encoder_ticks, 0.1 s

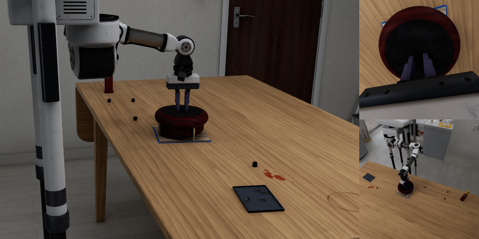R joints -92 97 100 100 85 79 93, 615 353 862, 0 0 -100, -99 17 0, 19. Torso joints 636. Base. Camera 22 -1281 1347, 32 90 -29, 94 -33 3
996,3151,3189,3189,3011,2942,3106,19,636,0,0,2048

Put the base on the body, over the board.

993,3157,3183,3191,3005,2948,3108,20,636,0,0,2048
